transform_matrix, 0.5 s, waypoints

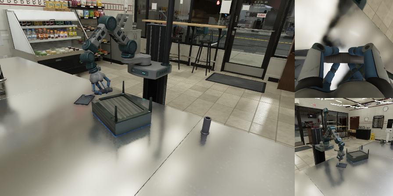R 538 8 820, -31 20 -93, 25 96 12, 44, tips 0 -32 155, 31 0 154, 0 31 154, -31 0 154. Base. Camera 1423 970 1358, -76 -50 -41, -57 82 5
matrix: -0.916 0.253 -0.311 0.538 0.197 0.960 0.201 0.008 0.349 0.123 -0.929 0.820; gripper: 0.044; thumb: 0.000 -0.032 0.155; index: 0.031 0.000 0.154; middle: 0.000 0.031 0.154; ring: -0.031 0.000 0.154
base: 0.000 0.000 0.000

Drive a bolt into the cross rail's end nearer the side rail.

matrix: -0.911 0.255 -0.323 0.543 0.188 0.956 0.224 0.001 0.366 0.144 -0.920 0.825; gripper: 0.030; thumb: 0.001 -0.021 0.151; index: 0.000 0.007 0.137; middle: 0.011 0.003 0.139; ring: -0.012 0.008 0.145
